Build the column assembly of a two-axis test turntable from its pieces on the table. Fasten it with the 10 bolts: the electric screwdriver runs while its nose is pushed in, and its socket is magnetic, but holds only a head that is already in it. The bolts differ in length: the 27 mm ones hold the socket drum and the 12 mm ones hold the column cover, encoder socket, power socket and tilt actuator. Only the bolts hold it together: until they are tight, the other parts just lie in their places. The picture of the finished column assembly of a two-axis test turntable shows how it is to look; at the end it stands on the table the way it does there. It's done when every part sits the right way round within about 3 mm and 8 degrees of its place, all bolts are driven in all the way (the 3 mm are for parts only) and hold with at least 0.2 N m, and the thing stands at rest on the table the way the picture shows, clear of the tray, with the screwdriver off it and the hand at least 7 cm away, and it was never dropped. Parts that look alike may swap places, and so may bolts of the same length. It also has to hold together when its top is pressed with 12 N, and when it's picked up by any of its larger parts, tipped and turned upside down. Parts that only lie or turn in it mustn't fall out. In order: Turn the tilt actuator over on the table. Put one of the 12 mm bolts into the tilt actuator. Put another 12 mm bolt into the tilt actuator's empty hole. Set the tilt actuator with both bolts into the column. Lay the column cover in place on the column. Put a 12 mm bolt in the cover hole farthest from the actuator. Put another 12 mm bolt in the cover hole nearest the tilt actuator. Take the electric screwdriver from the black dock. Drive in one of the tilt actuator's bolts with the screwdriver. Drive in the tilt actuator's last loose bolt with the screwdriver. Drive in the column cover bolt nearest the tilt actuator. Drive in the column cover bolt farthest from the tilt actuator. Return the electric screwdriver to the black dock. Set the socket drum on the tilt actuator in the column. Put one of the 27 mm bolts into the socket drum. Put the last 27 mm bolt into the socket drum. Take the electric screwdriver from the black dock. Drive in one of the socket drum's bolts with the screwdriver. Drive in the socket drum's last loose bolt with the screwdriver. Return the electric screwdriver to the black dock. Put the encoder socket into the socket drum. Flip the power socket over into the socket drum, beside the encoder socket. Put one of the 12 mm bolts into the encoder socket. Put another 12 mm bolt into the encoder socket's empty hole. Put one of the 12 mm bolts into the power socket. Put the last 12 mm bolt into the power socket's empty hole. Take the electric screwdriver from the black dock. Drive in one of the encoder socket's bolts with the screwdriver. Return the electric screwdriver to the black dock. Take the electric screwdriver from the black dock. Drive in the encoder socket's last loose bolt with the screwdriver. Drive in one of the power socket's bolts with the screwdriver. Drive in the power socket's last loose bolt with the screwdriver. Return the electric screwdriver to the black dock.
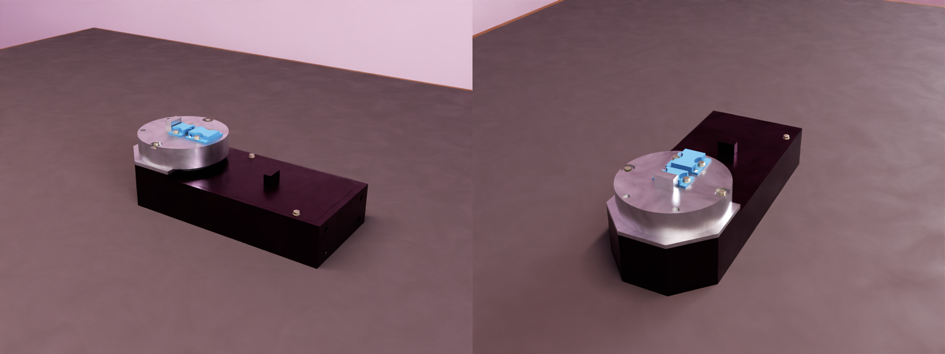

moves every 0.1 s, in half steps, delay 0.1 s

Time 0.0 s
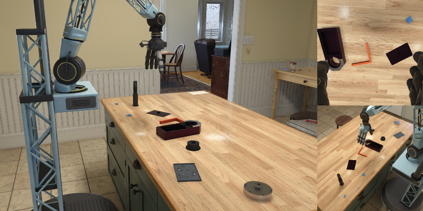C515 R497562693500600500466500594152t500408676i530590678m500590678r470590678e425434625

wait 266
Ri500502499r500502499
Ri500510495r500510495
Ri500520490r500520490
Ri500523487r500523487
Ri500525484r500525484
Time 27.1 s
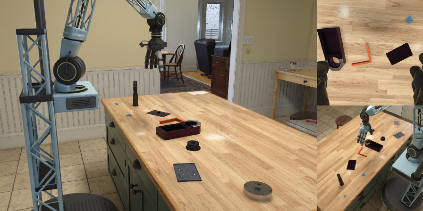C515 R497562693500600500466500594152t500408676i530603672m500590678r470603672e425434625

Ri500516489r500516489
Ri500511491r500510491
Ri500504496r500504496
hold
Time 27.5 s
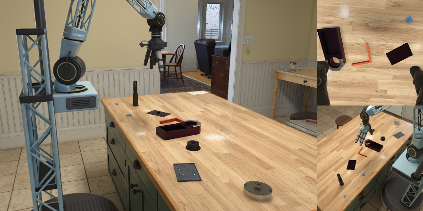C515 R497562693500600500466500594152t500407676i530623658m500590678r470622659e425434625

hold
hold
R501498497500502500500t500503500m500497500
R503494493500504500500t500507500m500493500
R508496483500510500500t500510500m500490500
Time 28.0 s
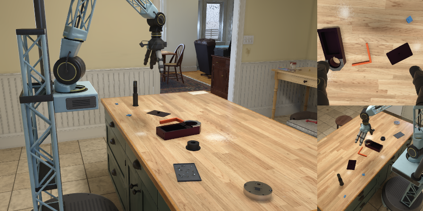C515 R498562692500600500467500594152t500409676i530625657m500588678r470625657e425433625

R518502468500518500500t500511500m500490500
R526514451500528500500t500510499m500490499
R531526436500536500500t500508499m500490499
R534534425500542500500t500507499m500489499
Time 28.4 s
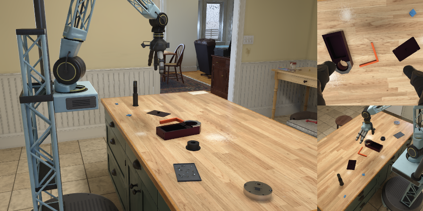C515 R502564685500600500482500598130t500422676i530625657m500575678r470625657e424433624

R535540420500546500500t500506500m500489500
R536544417500546500500t500507500m500489500
R537544419499546498500t500507500m500489500
R538542420499548498500t500508500m500489500
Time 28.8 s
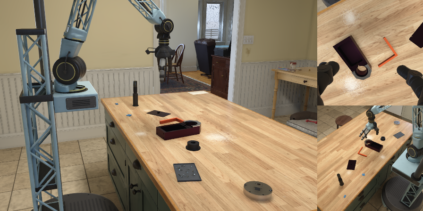C515 R509572668500600500515500599110t500429676i530625657m500562678r470625657e428434622

R536544421499548498500t500509500m500494500
R536544421500546500500t500509500m500495501
R534544422500546500500t500509500m500498500
R535544420499546498500t500505500m500499500
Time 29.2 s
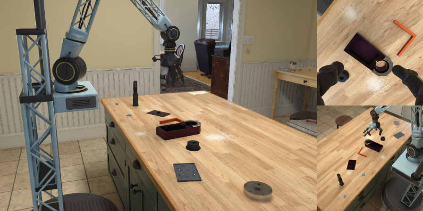C515 R517582651499600500549500587092t500438676i530625657m500554678r470625657e435437619

R538544420499546498500t500502500i500498502m500490499r500498502
R539544419499546498500t500510500i500494505m500479498r500494505
R539544419499546498500t500519499i500493506m500469495r500493506
R538544420497546499500t500503500i500502499m500508501r500502499
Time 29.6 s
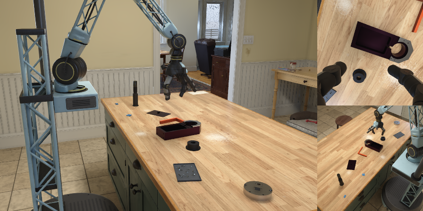C515 R525591634500600500575500566072t500444676i530621660m500540677r470621660e444440616

R539544422499546498500
R540546424499546498500t500493500
R540546424499546498500
R541544425500546500500
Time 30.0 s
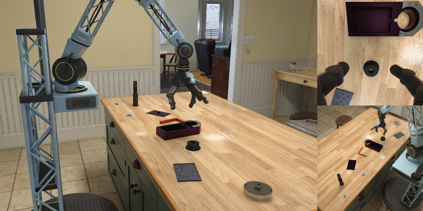C515 R533601618500600500593500536081t500446676i530624657m500551678r470624657e454446612

R543546424500546500500
R538542427499544498500
R531538436499538498500
R521528450499528498500e528522480
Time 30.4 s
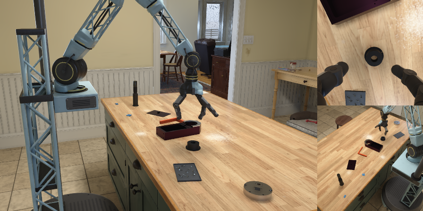C515 R541610602499600500600501504083t500446676i530624657m500552678r470624657e465453608

R513520464499518498500
R508510479499512498500
hold
R500500500
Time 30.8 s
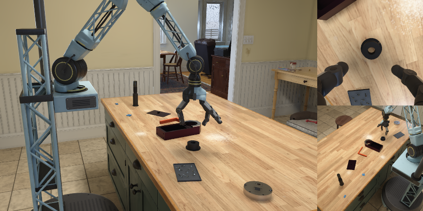C515 R544614595500600500600500491083t500446676i530624657m500552678r470624657e470457605

hold
hold
hold
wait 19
R500504500496502500500
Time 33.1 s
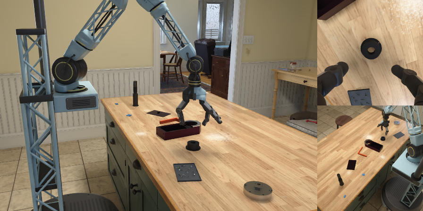C515 R544614596500600500600500491083t500446676i530624657m500552678r470624657e470457605

R501508502491504501500
R500516504485506502500
R500522504478508502500
R503528508472510503500e529524578
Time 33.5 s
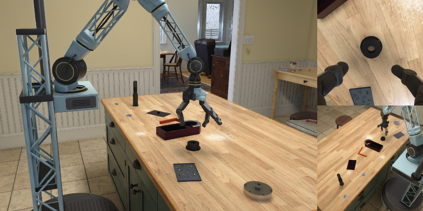C515 R544616596499600492599500487083t500446676i530624657m500552678r470624657e471458610

R504532510465514505500e534534578
R504536507461516505500e540544581
R504538507461514505500
R505538509462514507500
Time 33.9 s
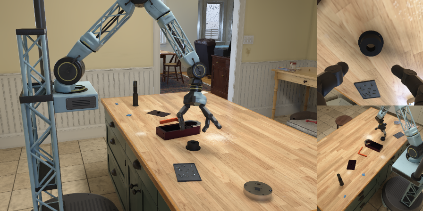C515 R545623596493595469597499477083t500446676i530624657m500552678r470624657e478464625

R503538508461514510500
R505538509461512510500
R508540509463512509500
R507542507466512509500
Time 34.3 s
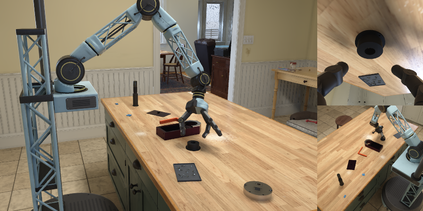C515 R546631598484584447595498468084t500446676i530624657m500552678r470624657e487478646

R503546505470510509500
R502546503478506506500
R500542504486504504500
R498532501
